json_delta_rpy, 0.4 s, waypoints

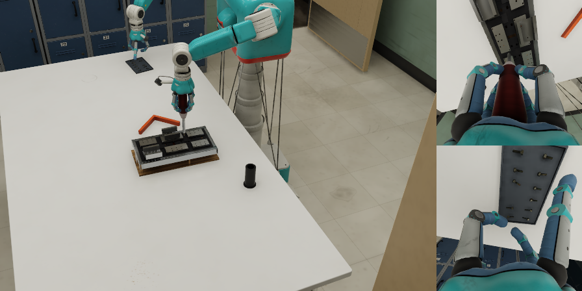R 499 -337 58, 0 0 -100, 92 -39 0, 13, tips 0 -13 111, 90 0 114, 0 13 111, -96 0 109. L 450 511 237, 1 0 -100, 50 -87 1, 27, tips 0 21 122, 21 0 123, 0 -19 122, -19 0 122. Base. Camera 754 2011 1233, -22 -76 -61, -96 28 1

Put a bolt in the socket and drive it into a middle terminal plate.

{"right": {"position": {"x": -0.1, "y": -0.1, "z": 0.0}, "thumb": {"thumb_x": 0.0, "thumb_y": -0.1, "thumb_z": 0.0}, "index": {"index_x": 4.5, "index_y": 0.0, "index_z": -4.0}, "middle": {"middle_x": 0.0, "middle_y": 0.1, "middle_z": 0.0}, "ring": {"ring_x": 0.2, "ring_y": 0.0, "ring_z": 0.5}}, "left": {"position": {"x": -2.3, "y": -0.4, "z": -14.6}, "grip": 0.09, "thumb": {"thumb_x": 2.0, "thumb_y": -29.0, "thumb_z": -18.0}, "index": {"index_x": -40.0, "index_y": 8.0, "index_z": -34.0}, "middle": {"middle_x": 11.0, "middle_y": 29.0, "middle_z": -19.0}, "ring": {"ring_x": 29.9, "ring_y": 10.0, "ring_z": -21.0}}, "base": {"forward": 0.2, "left": 0.0, "turn_left": 0.0}}
